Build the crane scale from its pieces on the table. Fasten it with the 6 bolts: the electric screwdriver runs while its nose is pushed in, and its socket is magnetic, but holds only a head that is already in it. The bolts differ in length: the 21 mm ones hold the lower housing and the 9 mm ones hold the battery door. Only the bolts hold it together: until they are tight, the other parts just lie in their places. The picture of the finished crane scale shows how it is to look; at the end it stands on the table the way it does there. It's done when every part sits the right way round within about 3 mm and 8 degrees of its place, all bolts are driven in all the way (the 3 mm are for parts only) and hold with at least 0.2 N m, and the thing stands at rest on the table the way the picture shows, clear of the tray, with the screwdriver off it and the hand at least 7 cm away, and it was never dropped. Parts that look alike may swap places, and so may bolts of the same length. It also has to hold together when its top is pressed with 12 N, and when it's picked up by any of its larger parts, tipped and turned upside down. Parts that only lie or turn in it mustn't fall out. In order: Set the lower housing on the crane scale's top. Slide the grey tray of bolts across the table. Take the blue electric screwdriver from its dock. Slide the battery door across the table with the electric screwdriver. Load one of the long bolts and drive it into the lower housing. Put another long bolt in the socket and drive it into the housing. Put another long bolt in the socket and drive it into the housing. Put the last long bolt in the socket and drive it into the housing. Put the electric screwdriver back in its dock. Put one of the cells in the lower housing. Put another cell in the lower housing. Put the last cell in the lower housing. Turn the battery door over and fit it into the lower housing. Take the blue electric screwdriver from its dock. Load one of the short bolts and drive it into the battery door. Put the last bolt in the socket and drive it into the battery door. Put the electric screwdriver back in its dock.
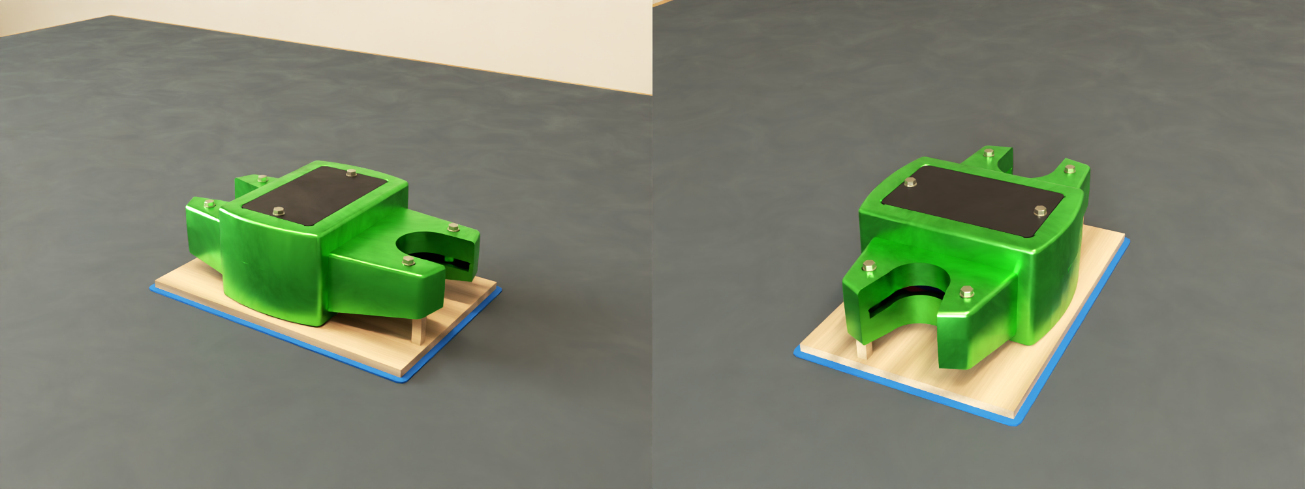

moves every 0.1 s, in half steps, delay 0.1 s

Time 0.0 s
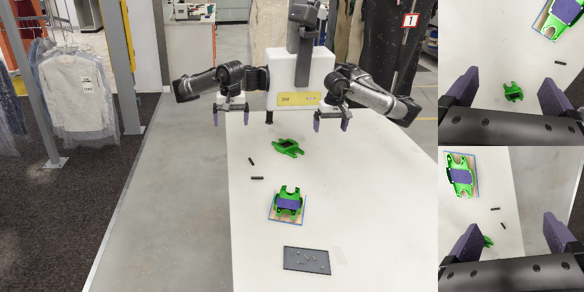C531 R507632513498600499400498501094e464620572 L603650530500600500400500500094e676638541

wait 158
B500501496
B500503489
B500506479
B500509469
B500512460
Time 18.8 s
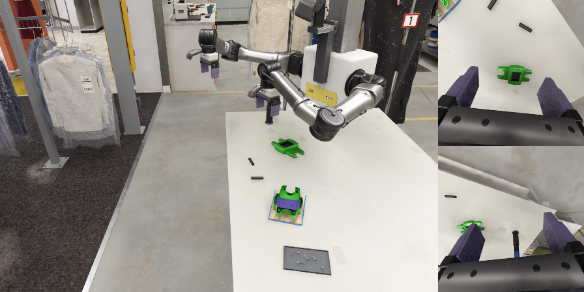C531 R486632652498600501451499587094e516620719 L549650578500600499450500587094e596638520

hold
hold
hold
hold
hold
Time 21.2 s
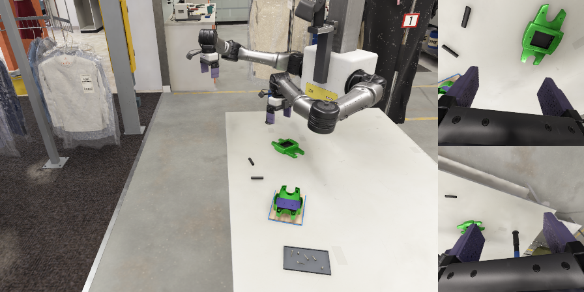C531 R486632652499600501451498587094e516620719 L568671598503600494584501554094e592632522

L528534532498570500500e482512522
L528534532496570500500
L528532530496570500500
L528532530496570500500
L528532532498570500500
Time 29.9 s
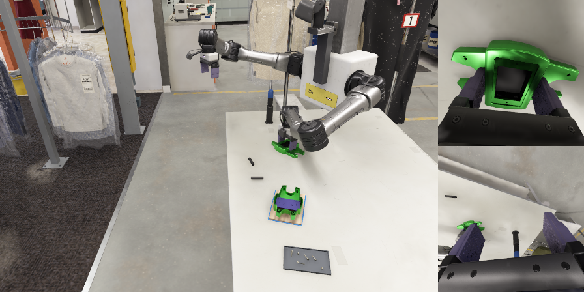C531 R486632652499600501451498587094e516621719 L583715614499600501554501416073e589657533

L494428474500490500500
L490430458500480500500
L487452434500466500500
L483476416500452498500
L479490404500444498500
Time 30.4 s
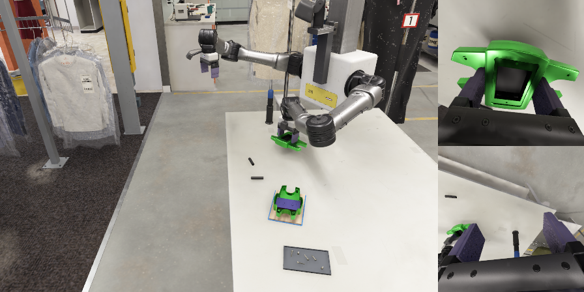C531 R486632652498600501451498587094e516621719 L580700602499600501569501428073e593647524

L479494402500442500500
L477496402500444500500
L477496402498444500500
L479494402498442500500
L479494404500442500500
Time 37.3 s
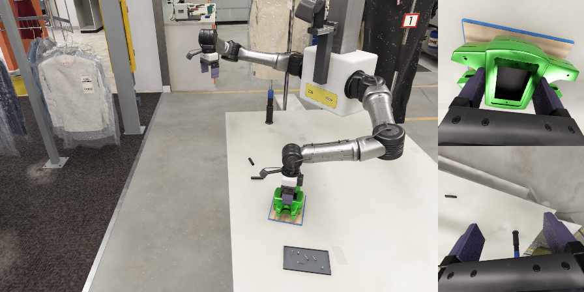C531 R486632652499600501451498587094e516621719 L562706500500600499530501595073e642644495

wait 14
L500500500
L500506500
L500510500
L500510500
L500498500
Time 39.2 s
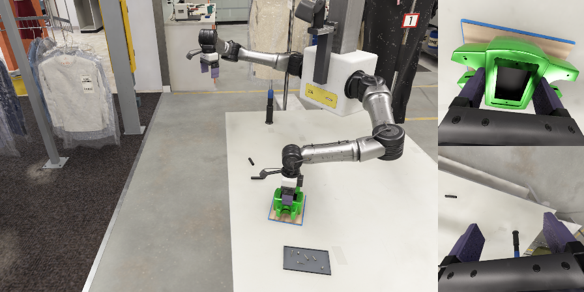C531 R486632652499600501451499587094e516621719 L562707500500600499531501595073e642644495

hold
hold
hold
hold
hold
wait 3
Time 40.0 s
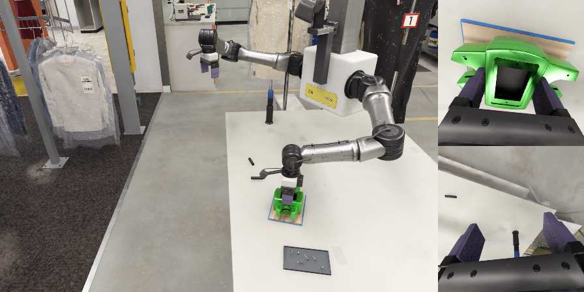C531 R486632652499600501451498587094e516621719 L562707500500600499531501595073e642645495

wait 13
L500498498
hold
hold
L500500498500500500514
L500500498500500500513
hold
L500500500
hold
hold
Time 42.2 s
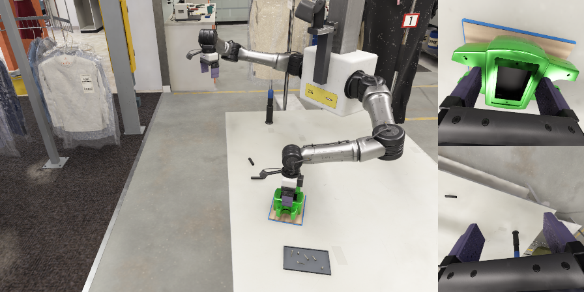C531 R486632652499600501451498587094e516621719 L562707499500600499530501595086e642645495

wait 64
L500488500500498500508
L500462498500496500500
L500442488500484500500
L498440474502462500500
L496448462502442502500
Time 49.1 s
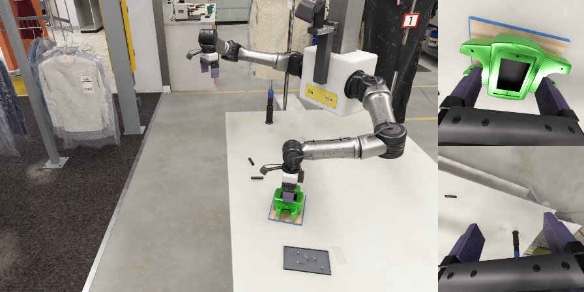C531 R486632652499600501451498587094e516621719 L562700498500600499526501597086e643642494

L494458458504434502500
L494464458504432502500e500482498
Re500500500 L496468458504430502500
L498470456504430500500
L498472454504432500500
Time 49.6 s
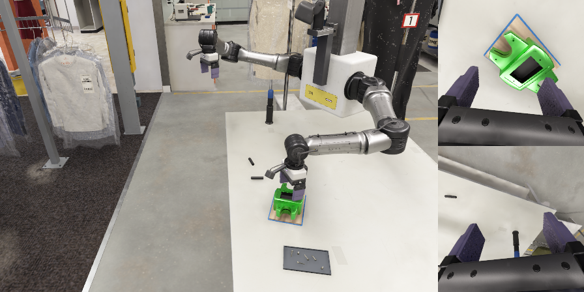C531 R486632652499600501451499587094e516621718 L560689488498600502468498595094e643637494

L498482456504432502500
L500482456504432502500
L502486456506432500500
L502488456506432500500
L504492456506432502500
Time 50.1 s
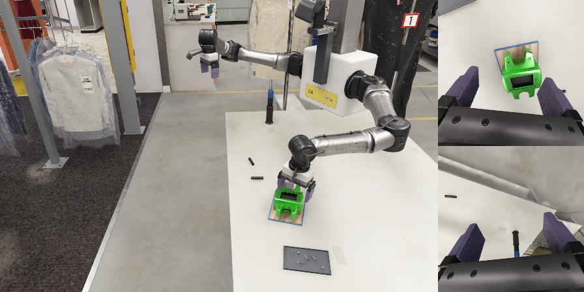C531 R486632652499600501451498587094e516621719 L560683476495600505418494557094e642636494

L506498456506432502500
L508502456506432500500
L508504458506432500500
L508510458506432502500
L510514458506432502500
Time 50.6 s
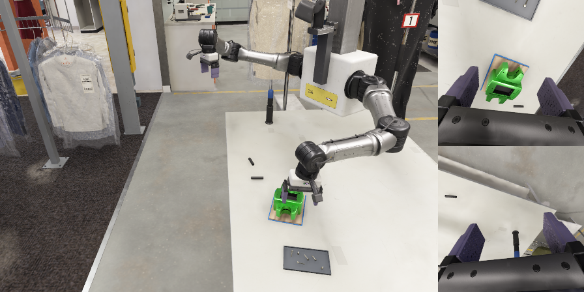C531 R486632652499600501451498587094e516621719 L562683464491599506400491498094e642637494

L512518458508432500500e500502500
Re500500500 L514520458508432500500
L516524456508432502500e500508500
L516528458510432502500
L518538460510434500500
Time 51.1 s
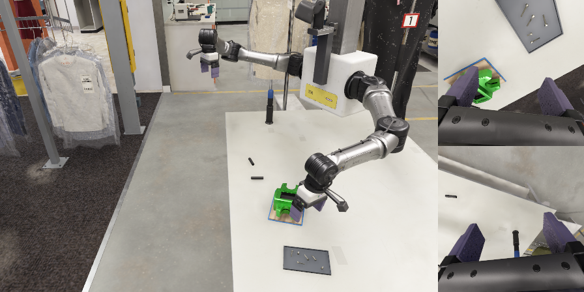C531 R486631652498600501451499587094e516620719 L566687452485599506421492439094e642637494

L518532460510434502500
L518532460508434502500
L518532460508436502500
L514526470506450502500
L508514484504474500500
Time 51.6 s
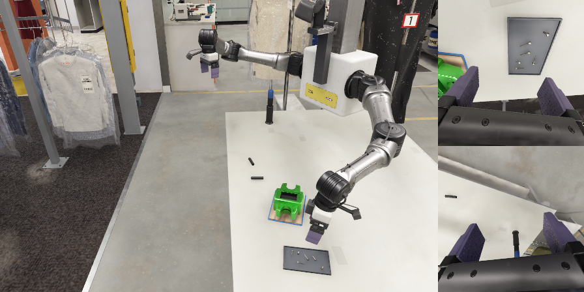C531 R486632652499600501451499587094e516621719 L571696442481598505470499405094e640643495

hold
hold
hold
hold
hold
hold
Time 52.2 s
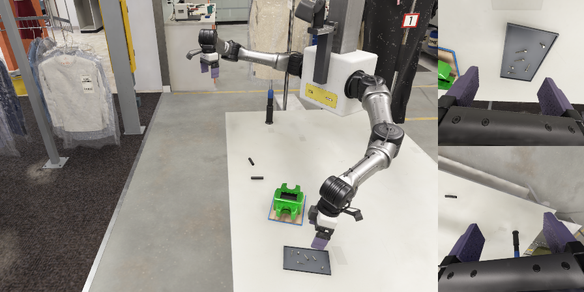C531 R486632652499600501451498587094e516621719 L572698440480598504481500402094e640644495

L500500500
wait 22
L502504502500500498492
L510520506498500492500
L518536508496500486500
L524544510496500482492
L524544510496500482500
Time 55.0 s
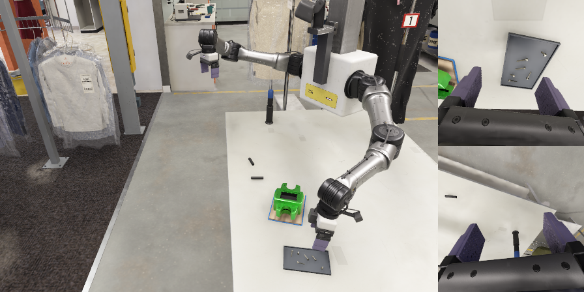C531 R486632652499600501451498587094e516621719 L574703441487599503481500402082e640645495

L522542508496500484492
L518540508496500486500e496506502
L512536506498500488492
L506530504
L502528502500500498492
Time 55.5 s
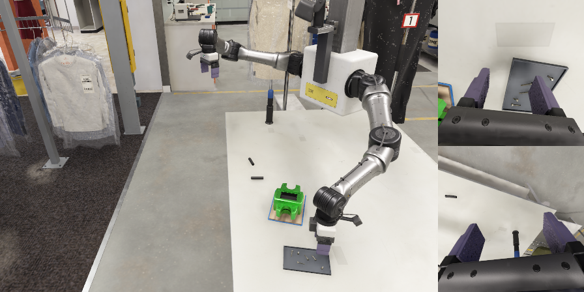C531 R486632652499600501451499587094e516620719 L579713443500600500481500402064e640647496

L502520498
L500512498500500500492
hold
L498500500500500500492
hold
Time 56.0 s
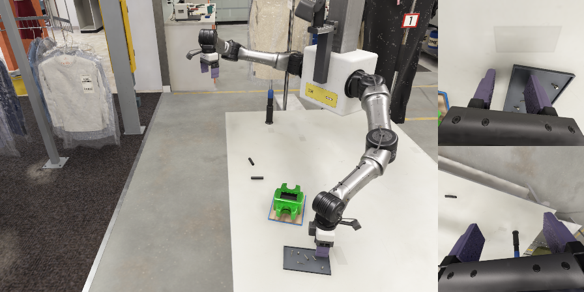C531 R486632652499600501451498587094e516620719 L579717443500600500481500402043e638650497

L500498500500500500492
hold
L500500500500500500492
hold
L500500500500500500492
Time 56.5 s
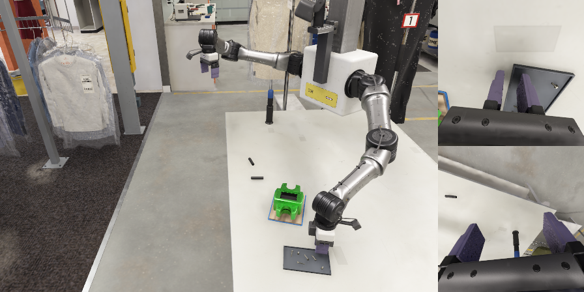C531 R486632652499600501451498587094e516620719 L579717443500600500481500402023e638650497

hold
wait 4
L500502500
L500506500
L500510502
L500510502
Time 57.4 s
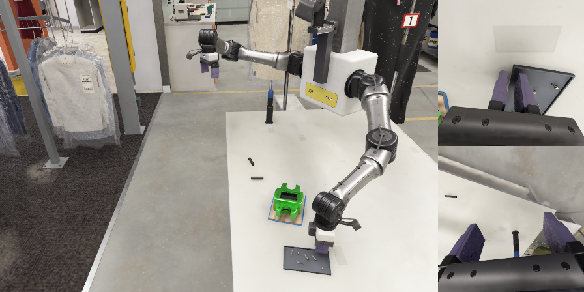C531 R486632652499600501451498587094e516620719 L579717443500600500481500402015e638650497

L500510502
L500510500
L500508500
L500500500
hold
hold
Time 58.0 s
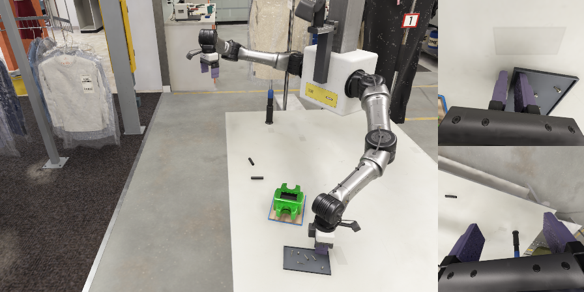C531 R486632652499600501451498587094e516620719 L579719443500600500481500402015e638651497

hold
hold
hold
L500500500500500500484
hold
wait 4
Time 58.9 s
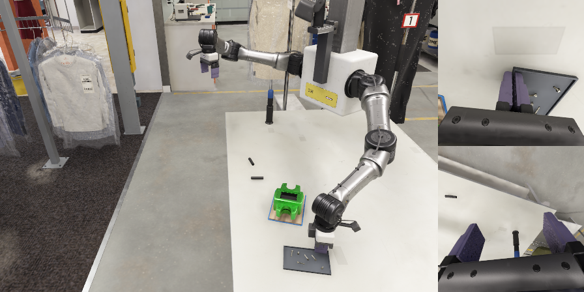C531 R486632652499600501451499587094e516620719 L579719443500600500481500402003e637651497

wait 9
L502502502
L502504504
L506506506
L508508510
L514508514
L518508518
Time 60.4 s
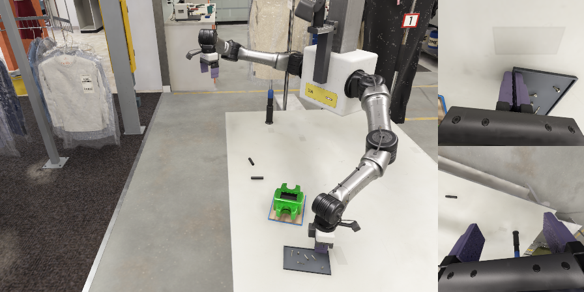C531 R486632652498600501451499587094e516620719 L579719443500600499481499402003e639651497

L522508520
L524508522
L528508524
L530508526
L534510528
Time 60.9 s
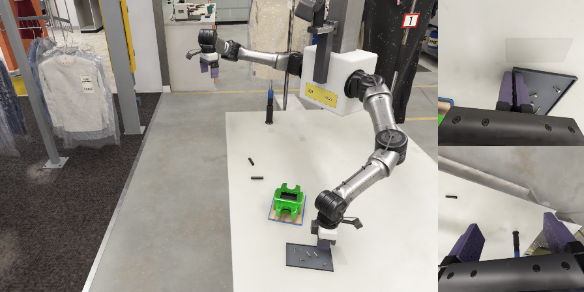C531 R486632652498600501451499587094e516620719 L582719447499600499482499402003e647650495

L536510530
L540510532
L542510534
L544510536
L546510540
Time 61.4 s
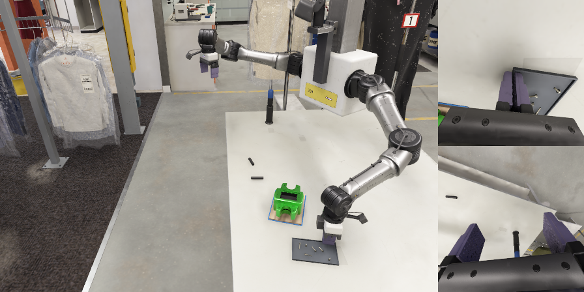C531 R486632652498600501451499587094e516620719 L589719453499600499481499402003e658649493

L546510540
L546510540
L548510543
L548510543
L550510545
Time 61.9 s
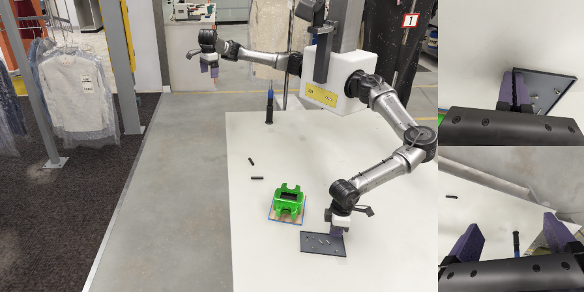C531 R486632652498600501451499587094e516620719 L598719461499600499481498402003e670646493

L550510543
L550510545
L552510545
L553510549
L553510549
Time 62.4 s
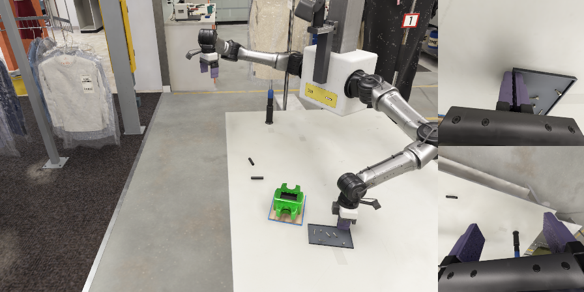C531 R486632652498600501451499587094e516620719 L607719470499600499481499402003e682644494

L552510547
L550510545
L550510545
L548510545
L550510545
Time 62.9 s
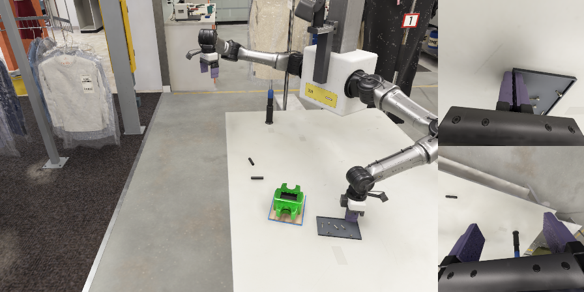C531 R486632652498600501451499587094e516620719 L618719479499600499481499402003e692640497

L548510547
L548510545
L544510540
L544508538
L542508538
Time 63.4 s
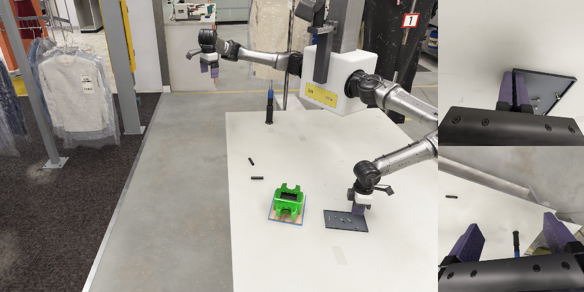C531 R486632652498600501451499587094e516620719 L627719488499600499481499402003e700636500

L540508536
L538508534
L536508532
L534508530
L532508528
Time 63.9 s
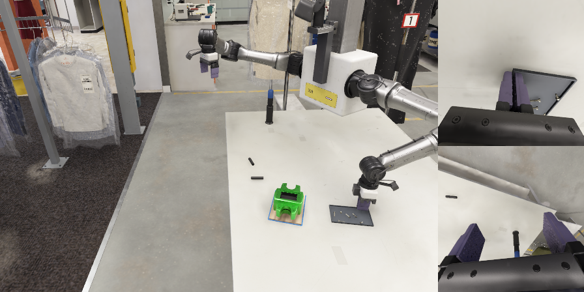C531 R486632652498600501451499587094e516620719 L634719495499600499481499402003e706633503

L528506526
L526508524
L522508520
L520506518
L518506518
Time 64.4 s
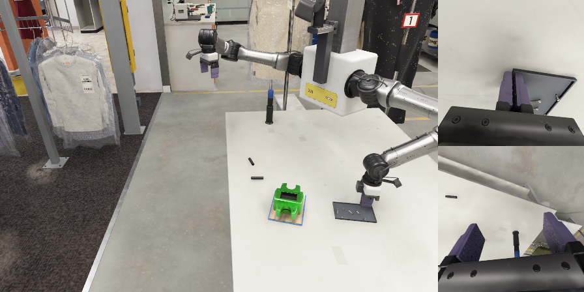C531 R486632652498600501451499587094e516620719 L639719499499600499481499402003e710630505

L516508516
L512508512
hold
hold
hold
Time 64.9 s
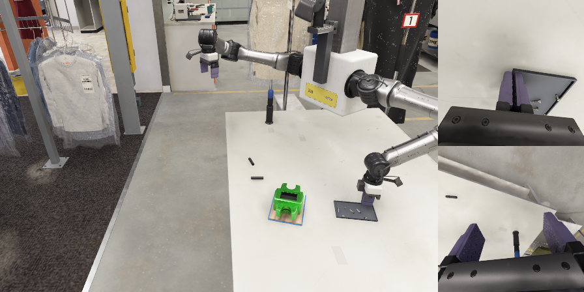C531 R486632652498600501451499587094e516620719 L640719500499600499481499402003e711630505

hold
hold
L510508510502500498514
L510508510502500498511
hold
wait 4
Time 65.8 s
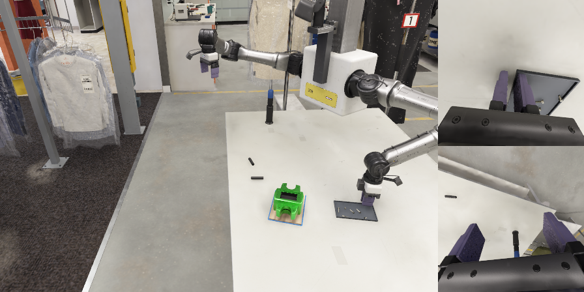C531 R486632652498600501451498587094e516620719 L641719501499600500481500402013e711629505

hold
hold
hold
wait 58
L506504500
L506482500500502498500
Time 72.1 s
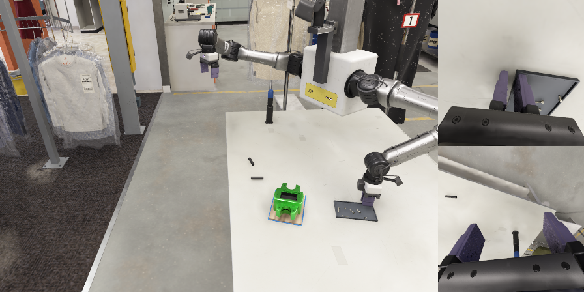C531 R486632652498600501451498587094e516620719 L641719501499600500481500402014e711630505

L502454500500506498500
L488436506500526500500
L468436512500548500500
L454442518500562500500
L450448519502568500500
